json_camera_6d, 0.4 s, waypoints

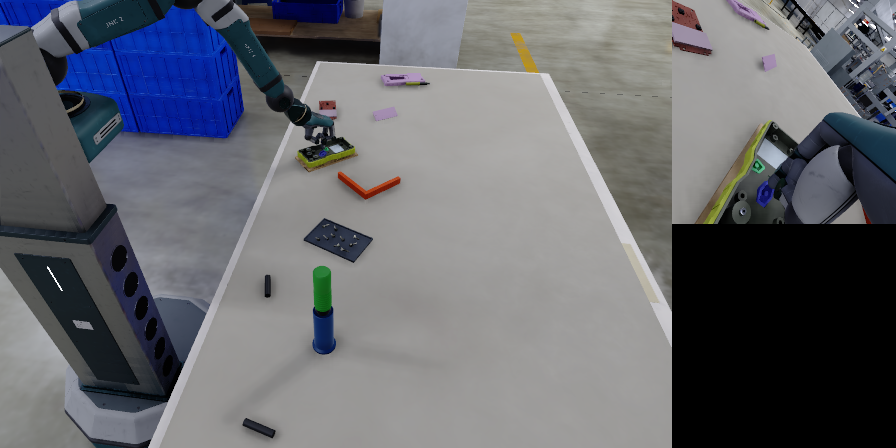R -41 -241 1409, 8 72 69, 89 -36 28, 0, tips 21 44 80, 18 48 125, 7 44 74. Base. Camera 1551, 0 -75 -66
{"arm": {"position": [-0.041, -0.241, 1.409], "rotation": [-0.452, -0.588, 0.671, 0.889, -0.364, 0.279], "gripper": 0.000, "thumb": [0.021, 0.044, 0.080], "index": [0.018, 0.048, 0.125], "middle": [0.007, 0.044, 0.074]}, "base": [0.000, 0.000, 0.000]}

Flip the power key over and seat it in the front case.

{"arm": {"position": [-0.041, -0.240, 1.411], "rotation": [-0.451, -0.590, 0.669, 0.889, -0.366, 0.277], "gripper": 0.001, "thumb": [0.021, 0.044, 0.081], "index": [0.017, 0.048, 0.125], "middle": [0.007, 0.044, 0.074]}, "base": [0.000, 0.000, 0.001]}
